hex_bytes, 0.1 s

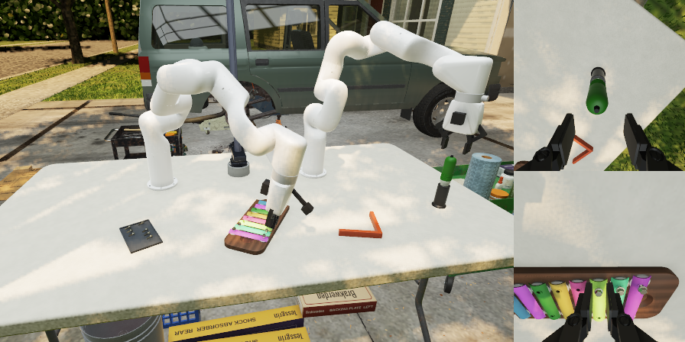R 49 543 842, -19 98 8, -38 0 -93, 17. L 674 361 1015, 0 100 0, 64 0 -77, 60. Camera 1360, 0 41 91, 100 0 0

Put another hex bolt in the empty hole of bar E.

7928327C47FF7F5888D8C80080080080080080053F
